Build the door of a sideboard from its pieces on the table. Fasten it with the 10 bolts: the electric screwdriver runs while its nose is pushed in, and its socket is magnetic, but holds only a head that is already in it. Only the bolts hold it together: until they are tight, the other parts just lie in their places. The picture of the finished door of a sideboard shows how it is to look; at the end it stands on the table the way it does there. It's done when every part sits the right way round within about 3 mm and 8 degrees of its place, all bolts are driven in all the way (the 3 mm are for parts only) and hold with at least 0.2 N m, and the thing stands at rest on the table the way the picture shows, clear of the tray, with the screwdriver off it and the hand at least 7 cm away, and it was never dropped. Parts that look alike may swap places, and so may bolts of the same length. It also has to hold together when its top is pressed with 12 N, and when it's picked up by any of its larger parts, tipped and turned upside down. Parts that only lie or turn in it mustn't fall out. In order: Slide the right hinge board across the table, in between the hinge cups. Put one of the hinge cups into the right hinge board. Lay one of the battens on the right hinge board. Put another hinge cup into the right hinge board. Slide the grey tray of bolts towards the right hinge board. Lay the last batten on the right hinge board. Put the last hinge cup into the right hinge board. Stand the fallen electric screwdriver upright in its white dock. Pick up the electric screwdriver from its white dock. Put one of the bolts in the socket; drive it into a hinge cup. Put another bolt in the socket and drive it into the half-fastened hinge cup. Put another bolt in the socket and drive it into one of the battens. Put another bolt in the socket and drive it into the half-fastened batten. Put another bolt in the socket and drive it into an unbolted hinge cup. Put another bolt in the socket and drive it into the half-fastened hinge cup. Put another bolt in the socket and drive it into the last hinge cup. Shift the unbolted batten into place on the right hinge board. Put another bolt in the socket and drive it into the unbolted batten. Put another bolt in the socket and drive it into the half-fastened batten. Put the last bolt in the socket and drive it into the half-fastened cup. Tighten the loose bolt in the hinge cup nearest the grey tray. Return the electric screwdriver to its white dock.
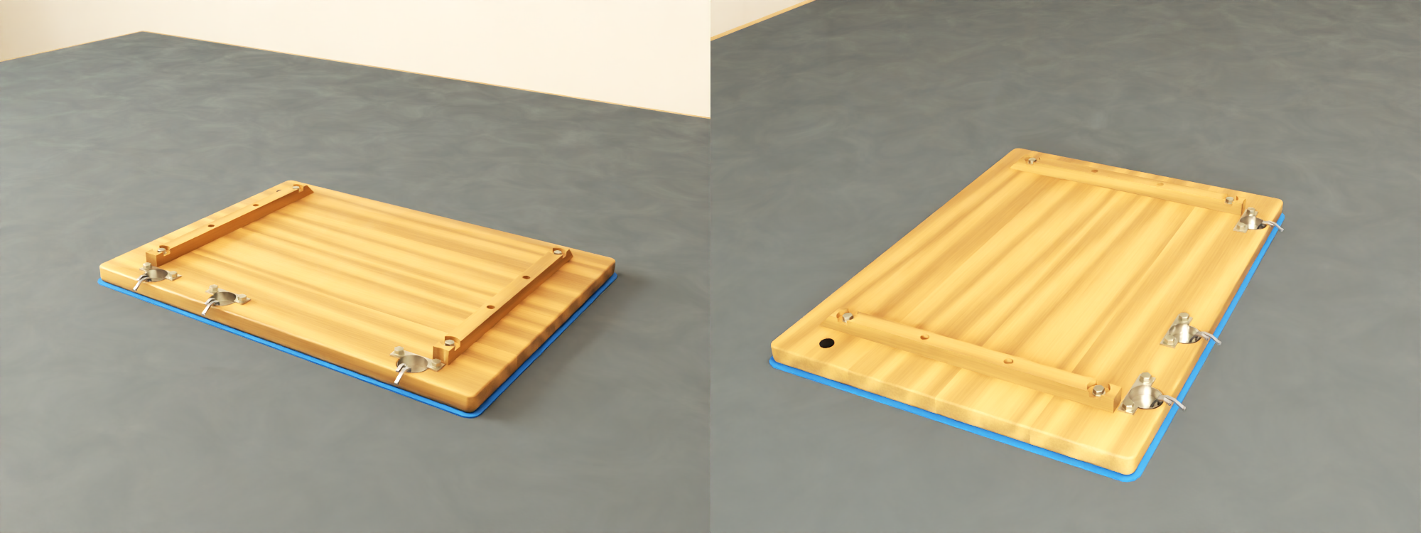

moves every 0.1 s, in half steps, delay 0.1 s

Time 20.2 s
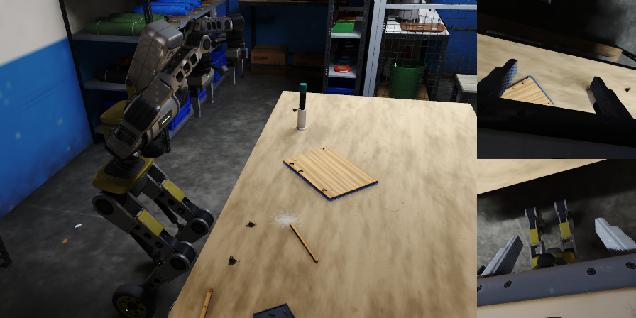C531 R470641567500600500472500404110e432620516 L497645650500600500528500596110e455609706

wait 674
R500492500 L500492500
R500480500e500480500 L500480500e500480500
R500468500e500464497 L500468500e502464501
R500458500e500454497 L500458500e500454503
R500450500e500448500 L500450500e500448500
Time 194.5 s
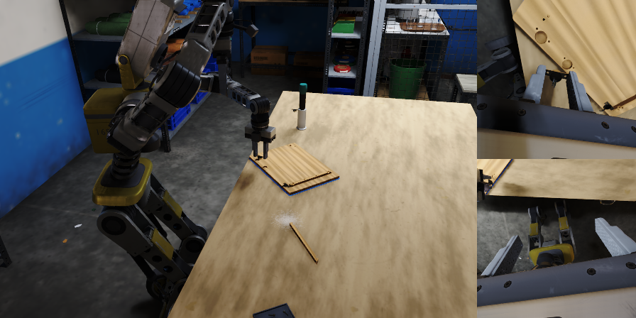C531 R490604531500600500498500400110e466583472 L518711605500600500584500446032e477654665

L495516536500550500500
L495514533500544500500
L496510526500536500500
L497508521500526500500
L498506514500518500500
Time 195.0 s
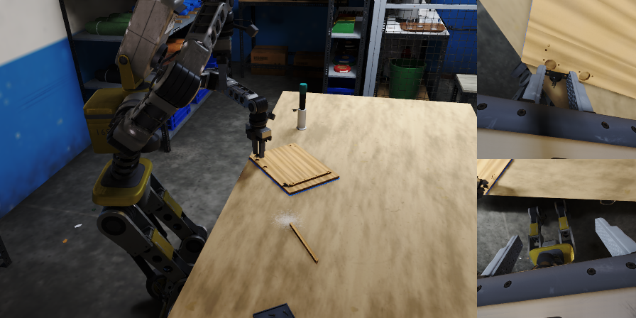C531 R490604531500600499498499400110e466583472 L517714615500600499553500415032e472652671

L499504507500510500500
hold
hold
hold
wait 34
L502500501501502498500
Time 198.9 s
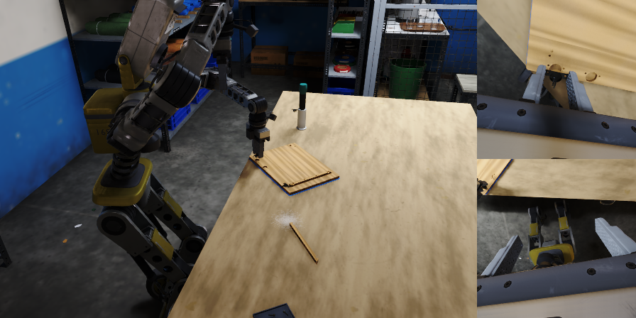C531 R490604531500600499498499400110e466583472 L516715617500600499546500411032e471652672

L502502501504502495500
L502504501506500490500
L500508500508500485500
L499510502507500483500
L500512503508500485500
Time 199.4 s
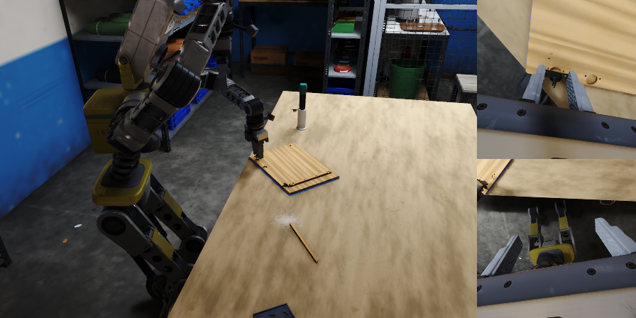C531 R490604531500600499498499400110e466583472 L517716617508600505545500411032e470652672

L502510501505500491500
L501506498
L500504500
L500506500
L500506500501492498500
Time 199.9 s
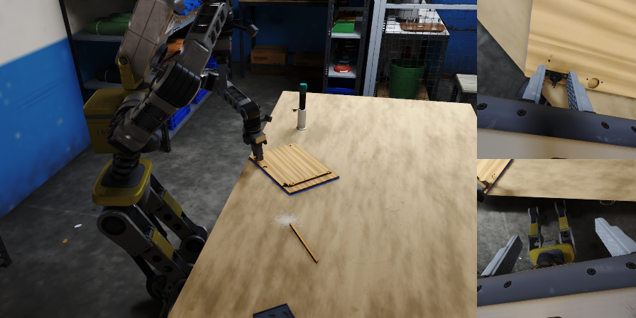C531 R490604531500600499498499400110e466583472 L517718617514599508545500411032e470653672

L501504498501480498500
L500502500500470500500
L500502500500468500500
L499502502500468500500
L497502500500468500500
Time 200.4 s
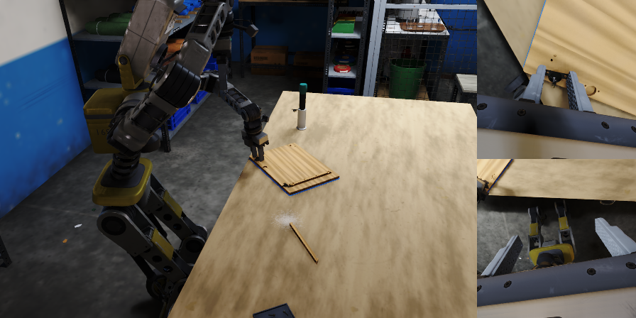C531 R490604531500600499498499400110e466583472 L517719617512599511564501423032e471655671

L496502502
L496502502499510502500
L497502500499528502500
L498502499499532502500
L498502499499532502500
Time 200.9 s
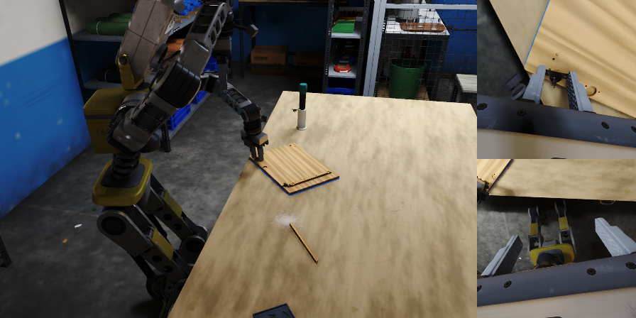C531 R490604531500600499498499400110e466583472 L516720617512599510562500422032e470655671

L498500499497532503500
L498500499498532506500
L498500499499532507500
L498500499499532507500e503488503
L498500499498532506500
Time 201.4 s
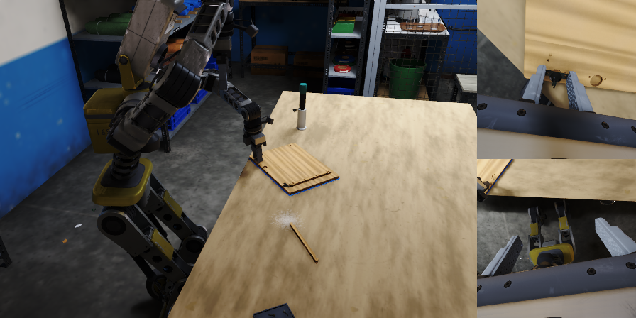C531 R490604531500600499498499400110e466583472 L516720617511599505536501407032e470654672

L497502500498532506500
L499502502499532507500
L499502502499518507500
L499502502500492506500
L499502502500474506500
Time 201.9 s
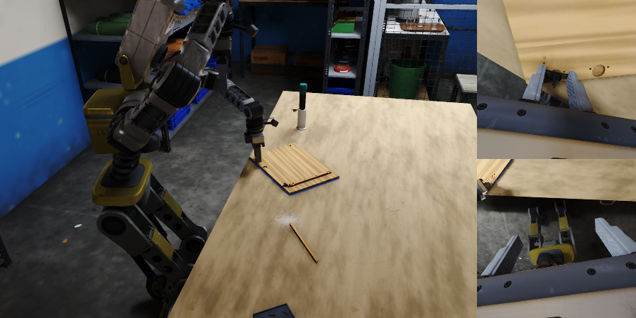C531 R490604531500600499498499400110e466583472 L516720616506600501515500401032e470652673

L499502502499468507500
L499502502498468509500
L499502502498468509500
L499502502499474504500
hold
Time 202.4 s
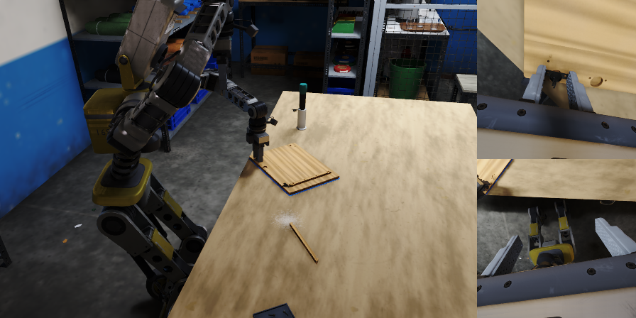C531 R490604531500600499498499400110e466583472 L516720617499600500544500410032e471653671

hold
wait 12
L500500500499498502514
L500500500499498502511
L500500500500500500500
hold
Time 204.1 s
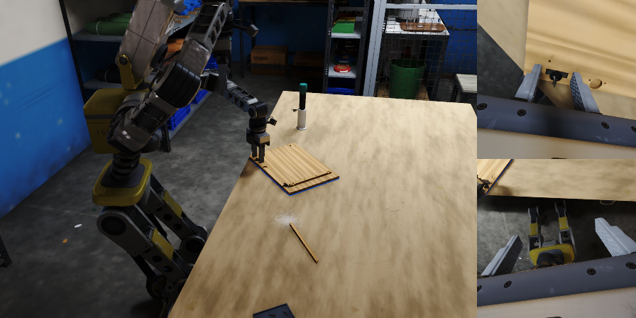C531 R490604531500600499498499400110e466583472 L516720617499600499546500411043e471653672

L500498500
L500494500
L498490499
L497488497
L496490499
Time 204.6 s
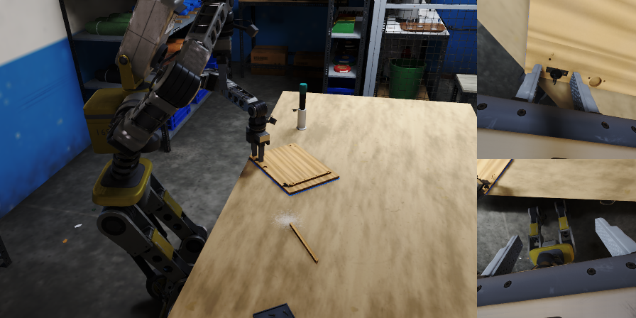C531 R490604531500600499498499400110e466583472 L516719617499600500545500411043e471653672

L498494499
hold
hold
L500500500500500500467
hold
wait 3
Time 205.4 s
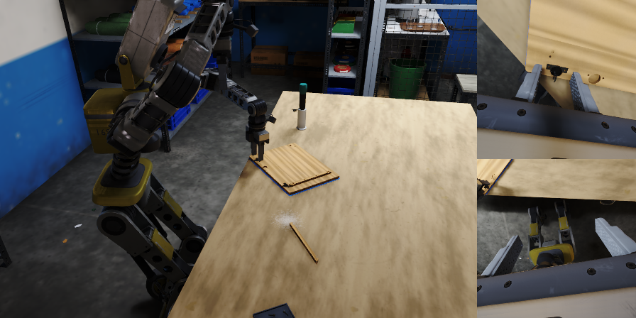C531 R490604531500600499498499400110e466583472 L516718617499600500545500411043e471653672

hold
hold
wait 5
L498504499
L497510500
L497516500
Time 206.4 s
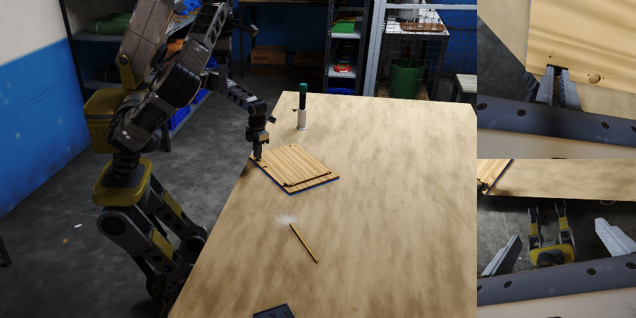C531 R490604531500600499498499400110e466583472 L515718617499600500545500411010e471653672

L502516501
L503514500
L504514501
L506516502
L506514502
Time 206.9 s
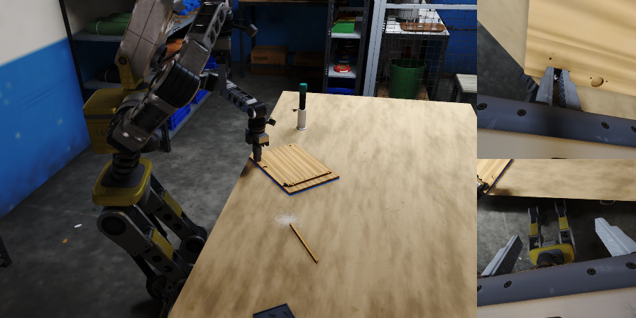C531 R489604531500600499498500400110e466583472 L515721617499600500545500411010e471654672

hold
L503512503
L502512501
L498512499
L497512500
hold
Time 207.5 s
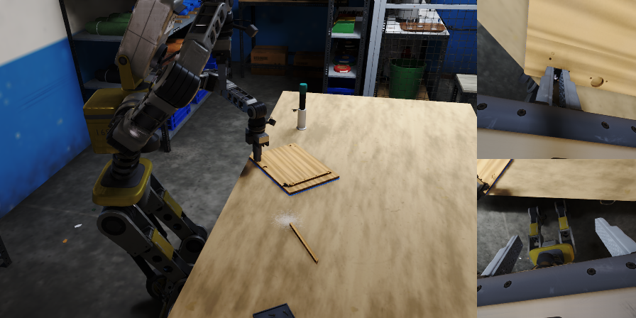C531 R490604531500600499498499400110e466583472 L515721617500600500545500411010e471654672

hold
L500512500
hold
hold
L500514500
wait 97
R504506495500502500500e491496495 L500512500
R506510490500504500500 L500508500
R507518477500506500500e479498479 L497504500
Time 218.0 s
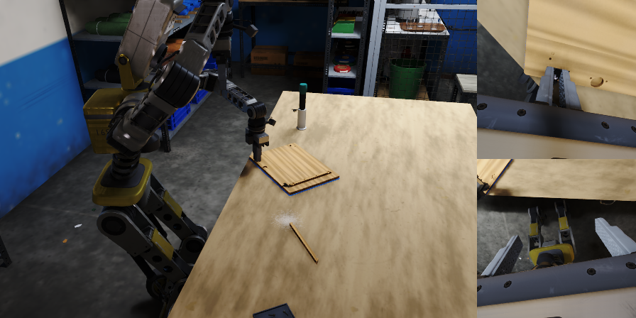C531 R490605530500600499498499400110e465583471 L515721617499600500545500411010e471654672

R510526464500510500500e471498469 L497496500
R511534451500514500500e468506461 L497484500
R513542442500518500500 L499474502
R516550434500520500500 L500468500
R518556428500522500500 L500468500
